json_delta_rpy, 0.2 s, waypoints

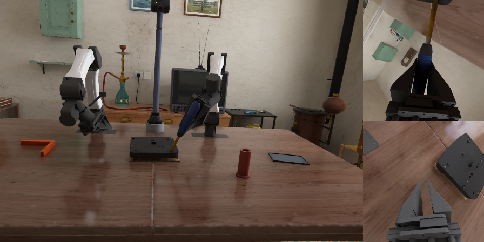R 271 -202 84, -32 57 -75, 52 77 37, 18. L 464 105 151, 69 -63 -35, 48 76 -43, 30. Camera 1360 -9 386, -97 11 -23, 10 99 7

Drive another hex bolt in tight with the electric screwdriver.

{"right": {"position": {"x": 0.2, "y": -0.2, "z": -0.2}, "rotation": {"roll": -0.1, "pitch": 0.0, "yaw": 0.0}}, "left": {"position": {"x": -0.1, "y": 0.0, "z": 0.1}, "rotation": {"roll": 0.1, "pitch": -0.1, "yaw": 0.0}, "grip": 0.27}}
